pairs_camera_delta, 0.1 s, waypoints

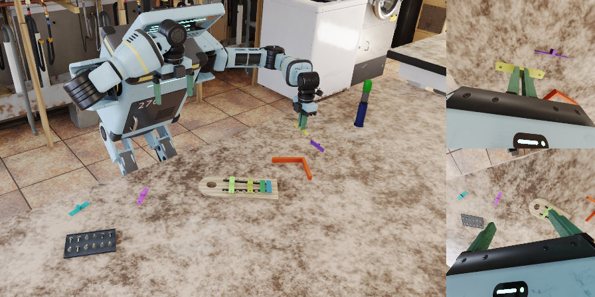R -159 -172 1355, -3 85 52, 78 -30 54, 110. L 337 -97 1771, -2 85 53, 42 49 -77, 7. Base. Camera 915, 3 -85 -53

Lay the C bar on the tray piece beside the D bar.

R: position x=+0 y=+0 z=+0 | L: position x=-61 y=+28 z=-63 rotation rx=-0.1 ry=+0.2 rz=+0.4 grip=-7
